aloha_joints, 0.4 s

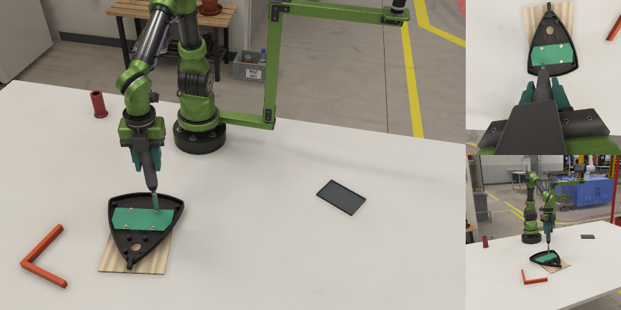R joints 1 4 -1 112 -20 74 -38, 345 -12 195, 1 0 -100, 26 -96 0, 34. Camera 1006 356 878, -72 -18 -67, -24 97 0
[0.022, 0.075, -0.015, 1.947, -0.358, 1.298, -0.666, 0.37]

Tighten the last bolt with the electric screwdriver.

[0.022, 0.080, -0.015, 1.954, -0.352, 1.283, -0.662, 0.00]
